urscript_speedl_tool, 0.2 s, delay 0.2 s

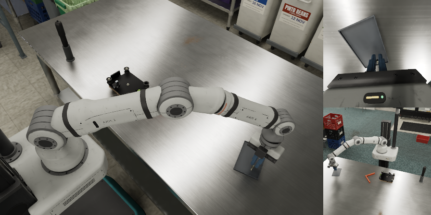R 350 893 494, -13 98 -12, 73 1 -68, 8. Base. Camera 923, -1 75 66, 100 1 0

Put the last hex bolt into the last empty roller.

speedl(in_tool([0.029, -0.211, -0.037, 0.39, -0.01, -0.90]), a=5)
rq_move(255)
set_base([0.000, 0.000, 0.00])
